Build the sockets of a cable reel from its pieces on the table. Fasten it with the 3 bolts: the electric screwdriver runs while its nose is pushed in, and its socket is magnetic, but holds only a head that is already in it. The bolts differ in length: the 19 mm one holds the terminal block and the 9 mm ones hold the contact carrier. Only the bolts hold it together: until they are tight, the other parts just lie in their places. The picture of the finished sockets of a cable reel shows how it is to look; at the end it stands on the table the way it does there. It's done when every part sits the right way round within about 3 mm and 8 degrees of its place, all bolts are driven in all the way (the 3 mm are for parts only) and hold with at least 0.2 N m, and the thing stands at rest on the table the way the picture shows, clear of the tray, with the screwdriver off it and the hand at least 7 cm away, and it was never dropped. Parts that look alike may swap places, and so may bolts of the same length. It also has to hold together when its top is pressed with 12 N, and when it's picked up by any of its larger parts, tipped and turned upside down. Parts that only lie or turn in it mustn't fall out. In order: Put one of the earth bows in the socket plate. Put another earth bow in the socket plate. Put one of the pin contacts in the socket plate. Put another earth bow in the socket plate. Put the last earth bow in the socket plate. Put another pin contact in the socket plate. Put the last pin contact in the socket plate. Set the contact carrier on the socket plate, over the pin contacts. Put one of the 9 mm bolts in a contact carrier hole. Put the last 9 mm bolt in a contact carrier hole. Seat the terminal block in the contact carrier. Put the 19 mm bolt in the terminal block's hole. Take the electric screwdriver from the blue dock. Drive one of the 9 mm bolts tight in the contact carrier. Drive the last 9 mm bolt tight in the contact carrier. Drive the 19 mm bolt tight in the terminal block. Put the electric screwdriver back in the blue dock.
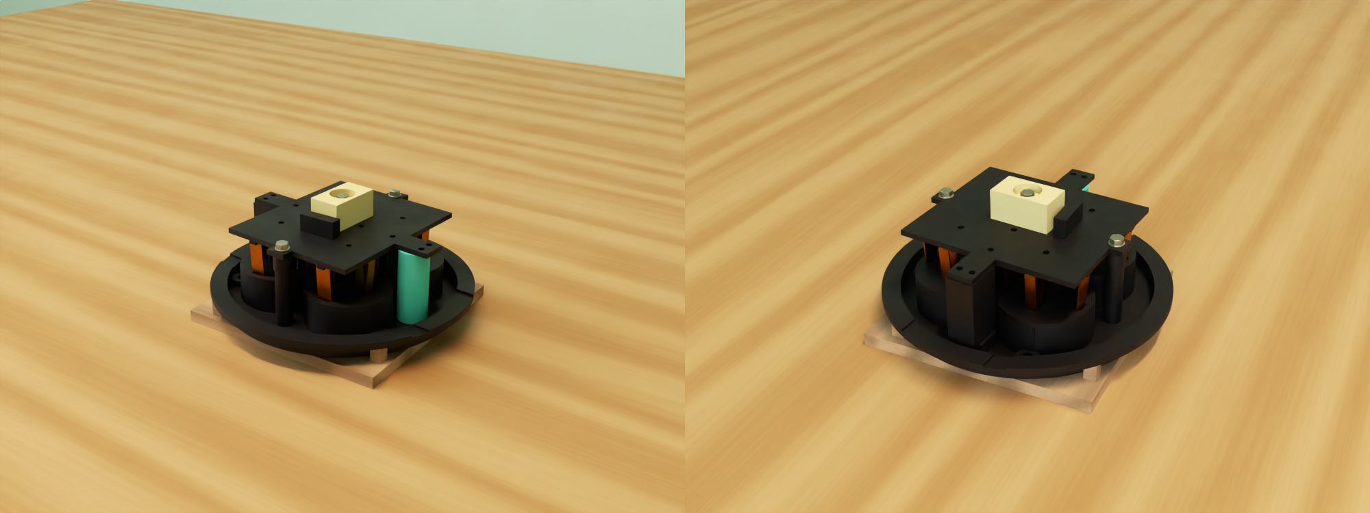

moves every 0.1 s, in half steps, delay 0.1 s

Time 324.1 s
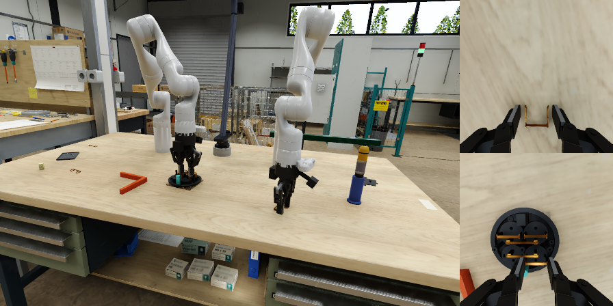C517 R462589474500600500588500452035e417459514 L548600431501600500444500417050e569456472

L498500500500500500460
R500500500
L499502498500500500465
hold
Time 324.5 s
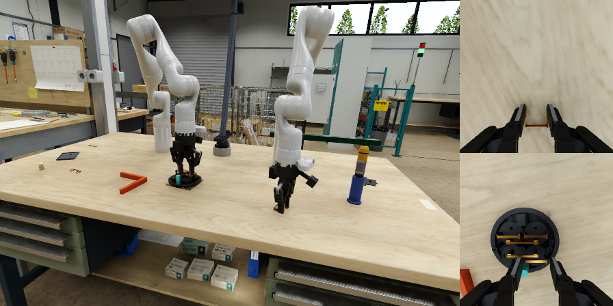C517 R462589474500600500588500452043e417459514 L548600431501600500444500417034e569456472

hold
R500496500
R500488500
R500474498
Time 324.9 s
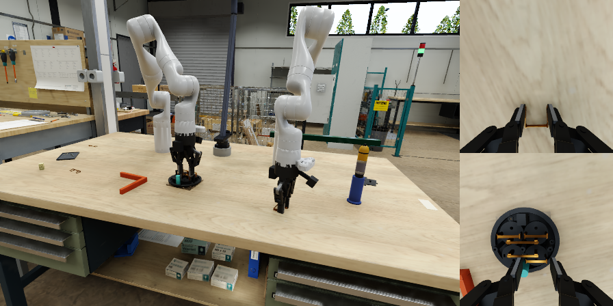C517 R462588474500600500588500452044e417459514 L548600431501600500444500417034e569456472

R499462498
R498460500
R498464501
R500474502
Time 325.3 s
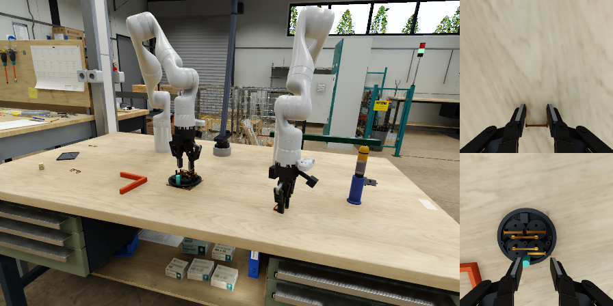C517 R462582473500600500588500452044e416456517 L548600431501600500444500417034e569456472

R500484500
R500492500
hold
hold
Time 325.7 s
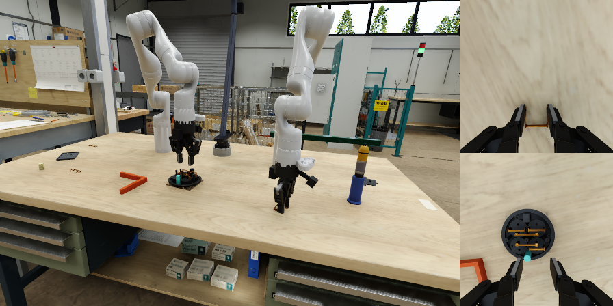C517 R462578474500600500588500452044e415454519 L548600431501600500444500417034e569456472

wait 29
R500500500500500500506
R500498500500502498500 L500494500
R498496500502506499500 L500484500
R493490496505512497500 L499464498
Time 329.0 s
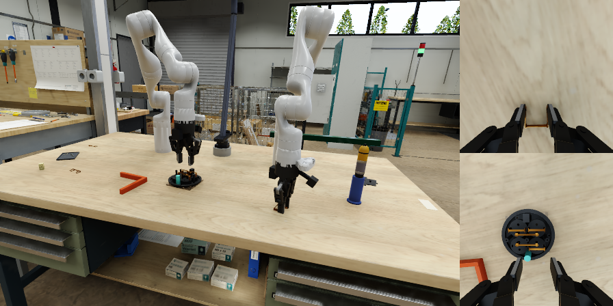C517 R462578474500600500588500452050e415454519 L548600431501600500444501417034e569456472

R489484493507518496500 L498444500
R484480490510524494500 L485428501501498504500
R482474488512530491500 L466422506506498510500
R478474489513534489500 L439436514511494515500
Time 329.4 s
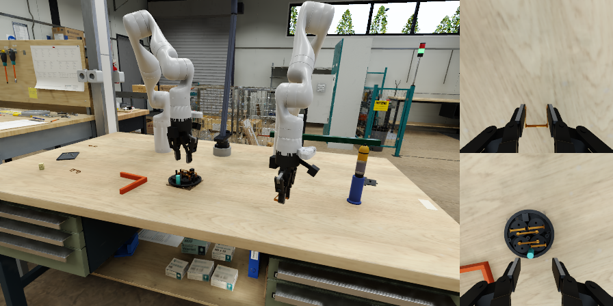C517 R460574472504600504581500441050e412454519 L547589431500600500445500417034e571451478

R478472489511534488500 L415458521516492520500e503498503
R480472487511534488500 L403480526517490525500
R481472485511534488500 L399486526516490526500
R479474485510534486500 L399486526516490528500
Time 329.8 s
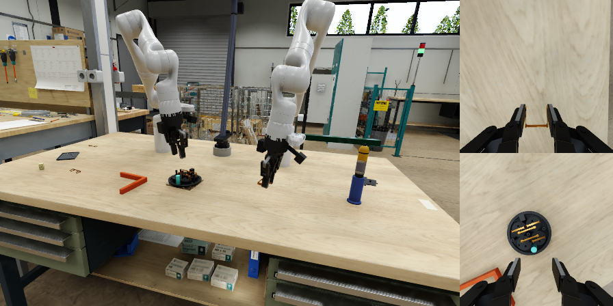C517 R456568470513599511564499423050e405454519 L532579435487599508449500414034e572449480

R480474489510534486500 L399484528516490528500
R478472489508534485500 L397482527514490528500
R480472489508534485500 L397482525514490528500
R478474489506534485500 L399482526512490529500
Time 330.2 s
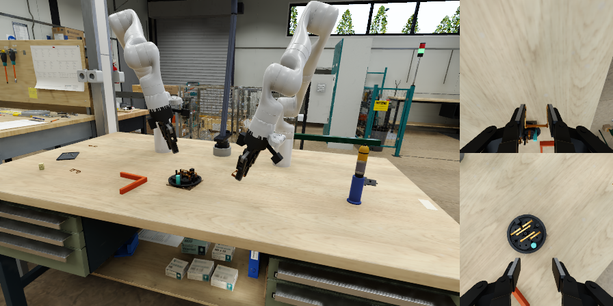C517 R451563468526596512543499410050e397453521 L511576441468593517455501411034e573452477

R480472487506534485500e470488522 L399484526512490529500
R478470487504534482500 L399484528512490529500
R479470485504534482500 L399484526512490529500
R479470485502534484500 L401484526512488529500
